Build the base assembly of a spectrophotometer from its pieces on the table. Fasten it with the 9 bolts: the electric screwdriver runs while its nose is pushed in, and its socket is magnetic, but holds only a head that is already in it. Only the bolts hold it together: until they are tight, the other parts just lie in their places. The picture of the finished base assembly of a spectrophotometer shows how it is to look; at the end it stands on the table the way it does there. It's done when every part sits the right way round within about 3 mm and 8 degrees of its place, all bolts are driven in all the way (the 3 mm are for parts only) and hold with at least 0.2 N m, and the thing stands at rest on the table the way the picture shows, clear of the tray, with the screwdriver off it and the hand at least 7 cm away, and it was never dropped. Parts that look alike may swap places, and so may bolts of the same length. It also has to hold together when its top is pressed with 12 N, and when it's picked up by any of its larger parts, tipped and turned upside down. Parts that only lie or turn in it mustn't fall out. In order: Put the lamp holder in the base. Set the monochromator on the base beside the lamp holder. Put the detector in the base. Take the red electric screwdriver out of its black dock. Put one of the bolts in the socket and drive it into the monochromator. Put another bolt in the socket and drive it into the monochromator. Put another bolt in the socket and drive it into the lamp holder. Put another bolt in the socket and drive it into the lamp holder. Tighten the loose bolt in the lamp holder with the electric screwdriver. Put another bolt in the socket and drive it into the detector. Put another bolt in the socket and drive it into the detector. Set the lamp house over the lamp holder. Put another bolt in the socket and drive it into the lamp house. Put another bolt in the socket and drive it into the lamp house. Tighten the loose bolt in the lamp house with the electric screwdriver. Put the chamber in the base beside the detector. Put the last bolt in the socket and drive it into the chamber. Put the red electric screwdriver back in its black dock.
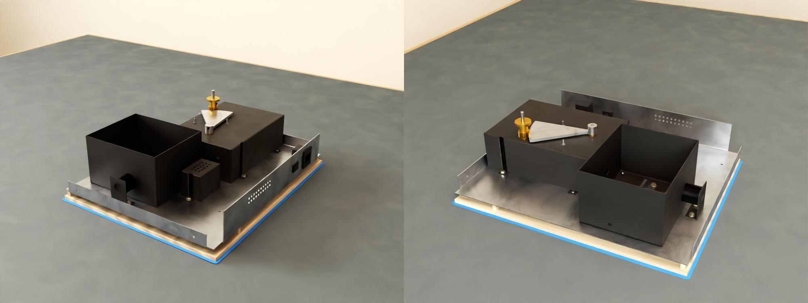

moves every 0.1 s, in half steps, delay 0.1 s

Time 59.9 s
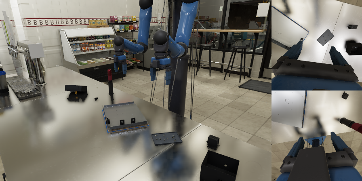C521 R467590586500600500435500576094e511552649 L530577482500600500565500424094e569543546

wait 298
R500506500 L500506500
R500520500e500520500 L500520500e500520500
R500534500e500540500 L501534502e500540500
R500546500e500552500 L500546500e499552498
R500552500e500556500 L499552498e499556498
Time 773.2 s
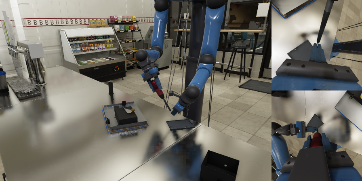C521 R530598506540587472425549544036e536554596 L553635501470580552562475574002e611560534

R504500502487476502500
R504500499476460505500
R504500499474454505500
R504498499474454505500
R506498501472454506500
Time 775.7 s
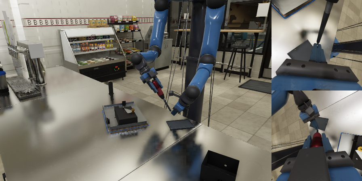C521 R531597506556578473424536445036e533553594 L553635501470580552562475574002e611560534

R497494500504508499500
R497496500512520496500
R498498501516530495500
R498498501519536496500
R500498500516528495500
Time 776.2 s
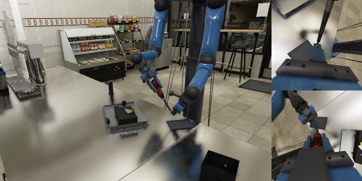C521 R531597506553580471417542463036e534554595 L553635501470580553562475574002e611560534

R502500499508512497500
hold
hold
hold
hold
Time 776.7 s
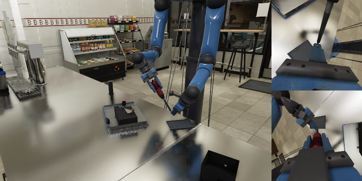C521 R531598505552580471415545473036e534554595 L553635501470580553562475574002e611560534

hold
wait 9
R500496500
R500494500
R499492498
R499492498
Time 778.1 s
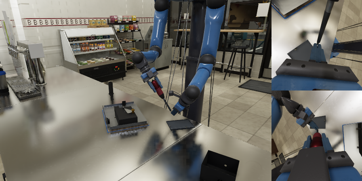C521 R531597505552580471415545473036e534554595 L553635501470580553562475574002e611560534

hold
R501500502
R504502502
R504502502
hold
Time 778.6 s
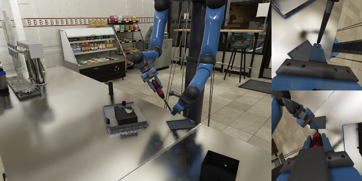C521 R531597505552580471415545473036e534553595 L553635501470580553562475574002e611560534

R500500500
hold
hold
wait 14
R500496500
R498494501
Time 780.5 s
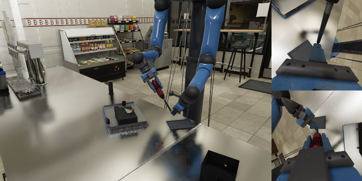C521 R531597505552580471415545473036e534553595 L553635501470580553562475574002e611560534

hold
R502500499
hold
R502500499
hold
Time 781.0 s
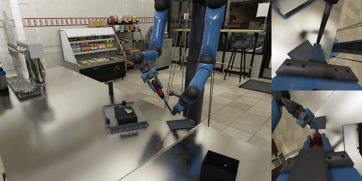C521 R531598505552580471415545473036e534553594 L553635501470580553562475574002e611560534

R502496499
hold
R502494503
R501496504
R499496506
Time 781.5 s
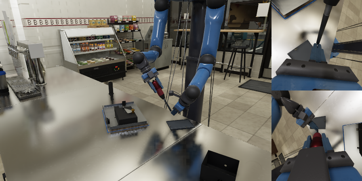C521 R532598505551581471415545473036e534553595 L553635501470579553563475574002e611560534

R498498504
R497498502
R497498500
R499496498
R499496498501500502500
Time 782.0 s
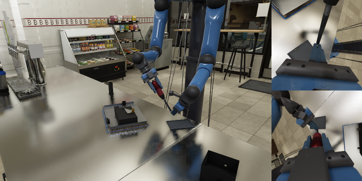C521 R531598505552580471415546473036e534554595 L553635501470579553562475574002e611560534

R500494500
R501496502
L501500502
R500498503506512498500
R498500501518532494500
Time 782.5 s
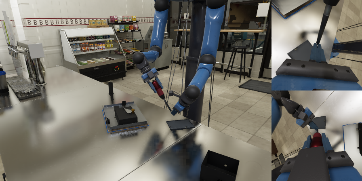C521 R531598505551581471415545475036e534553595 L553635501470580553562475574002e611560534

R498502501525544494500
R497500500525548494500
R497500500525548494500
R497500500525546494500
R498500501524548495500
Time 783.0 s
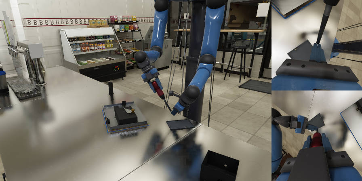C521 R531599505544585472418551528036e536554595 L553635501470580552562475574001e611560534

R498500501524548495500
R497500502525546494500
R497500502525548494500
R498500501525548494500
R498498501524546495500
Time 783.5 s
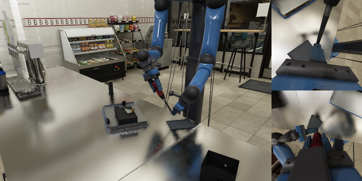C521 R530599506537590476444542572036e537554594 L553635501470580552562475574001e611560534

R498498501512524499500
R500498500492490503500
R500498500481472504500
R500496500482472503500
hold
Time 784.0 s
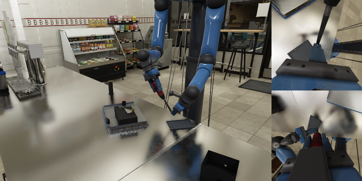C521 R530599506538589475440544567036e537554595 L553635501470580552562475574002e611560534

R502498499501504502500
R502498499503510500500
hold
hold
hold
hold
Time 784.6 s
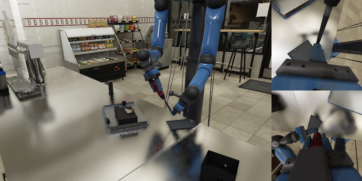C521 R530599506537590475442543569036e537554594 L553635501470580552562475574002e611560534

hold
R497496500
R497494500
R497494500494490502500
R499494498485476504500
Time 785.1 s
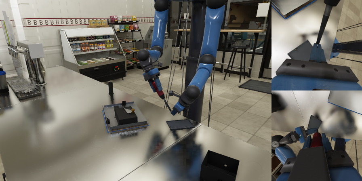C521 R530599506538589475440544567036e537554594 L553635501470579553562475574002e611560534

R499494498479468506500
R502494499478466507500
R502496499484476505500
R502498499
hold
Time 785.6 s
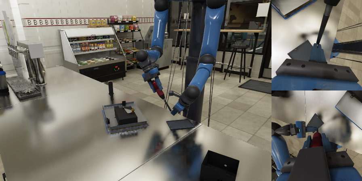C521 R530599505541587472425549544036e536554595 L553635501470580552562475574002e611560534

hold
R500498500
hold
hold
L500500503500500500514
hold
L501500502
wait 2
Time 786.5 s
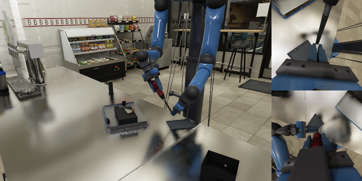C521 R530598505540587472425549544036e536554595 L553635501470580552562475574015e611561534

hold
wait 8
R498496501
R496492501
R496490501
R494486502
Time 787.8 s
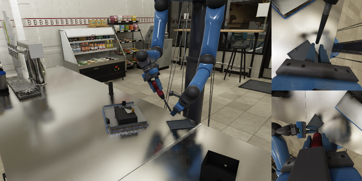C521 R530598505540587472425549544036e536554596 L553635501470580552562475574016e611561534

R492482503
R491482504
R492484503
R494488502
R497490502
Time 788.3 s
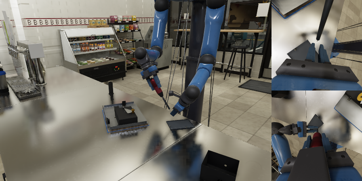C521 R528594506540587471425549544036e535554595 L553635501470580552562475574016e611561534

hold
hold
R500498500
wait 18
R498494501
R496490501
